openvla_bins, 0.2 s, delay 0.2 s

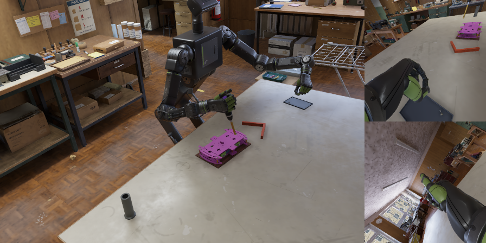R 244 -132 1454, 84 -52 17, 38 34 -86, 0, tips 66 95 80, 22 42 74, 5 40 73, -12 38 72, -28 41 73. L 682 -156 1894, -35 85 38, -3 -42 91, 0, tips 18 -40 105, 20 -53 107, 6 -45 63, -10 -43 56, -22 -42 51. Base. Camera 1759, -9 -85 -52

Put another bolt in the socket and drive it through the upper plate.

140 102 145 133 131 104 0 128 128 128 128 128 128 128 128 128 128 128 128 128 128 128 105 141 105 121 107 136 0 128 128 128 128 128 128 128 128 128 128 128 128 128 128 128 128 128 128
